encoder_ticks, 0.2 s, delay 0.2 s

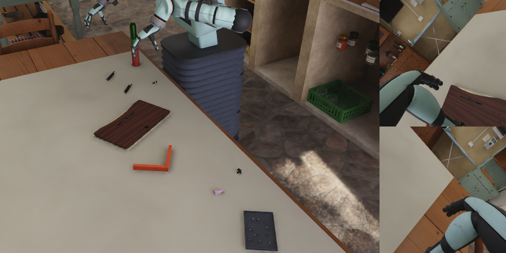R joints 41 82 -26 130 85 -89 84, 468 -292 190, -1 0 -100, 100 0 -1, 81, tips 13 -10 103, 18 89 104, 3 90 105. L joints 40 103 -11 126 108 -82 71, 448 336 300, -1 -1 -100, -100 0 1, 81, tips 13 10 103, 18 -89 104, 3 -90 105. Torso joints 207. Base. Camera 993 1712 1003, -39 -71 -59, -88 48 0
2517,2987,1758,3523,3013,1033,2999,81,13,-10,103,18,89,104,3,90,105,2498,3222,1920,3480,3282,1110,2859,81,13,10,103,18,-89,104,3,-90,105,207,0,0,2048

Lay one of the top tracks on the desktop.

2517,2986,1757,3523,3013,1033,2999,72,13,-10,103,15,89,104,3,52,93,2498,3223,1920,3480,3282,1111,2858,81,13,10,103,18,-89,104,3,-90,105,207,0,0,2048
